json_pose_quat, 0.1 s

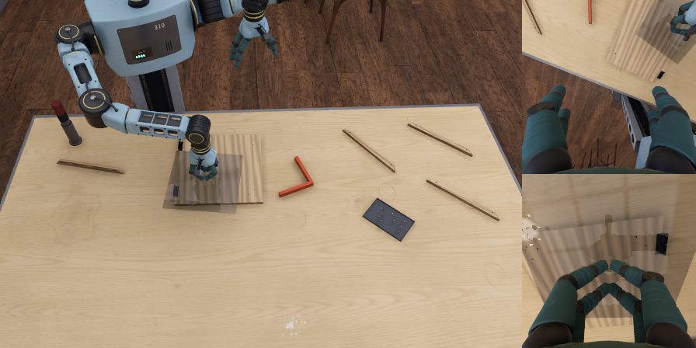R 522 12 851, -1 0 -100, -50 -87 1, 1, tips 19 -8 131, 19 9 131, -19 5 130, -19 -5 130. L 360 270 1141, 0 0 -100, 0 -100 0, 112, tips 19 66 131, 19 -66 131, -19 -66 131, -19 66 131. Base. Camera 1346 -184 1995, -53 26 -81, 43 90 1
{"right": {"position": [0.522, 0.012, 0.851], "rotation": [0.004, 0.966, -0.258, -0.006], "gripper": 0.001, "thumb": [0.019, -0.008, 0.131], "index": [0.019, 0.009, 0.131], "middle": [-0.019, 0.005, 0.130], "ring": [-0.019, -0.005, 0.130]}, "left": {"position": [0.360, 0.270, 1.141], "rotation": [0.001, 1.000, 0.000, -0.002], "gripper": 0.112, "thumb": [0.019, 0.066, 0.131], "index": [0.019, -0.066, 0.131], "middle": [-0.019, -0.066, 0.131], "ring": [-0.019, 0.066, 0.131]}, "base": [0.000, 0.000, 0.000]}

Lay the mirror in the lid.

{"right": {"position": [0.515, 0.055, 0.853], "rotation": [0.002, 0.977, -0.212, -0.001], "gripper": 0.000, "thumb": [0.019, 0.017, 0.116], "index": [0.019, -0.026, 0.104], "middle": [-0.019, -0.028, 0.104], "ring": [-0.019, 0.028, 0.104]}, "left": {"position": [0.360, 0.270, 1.142]}}
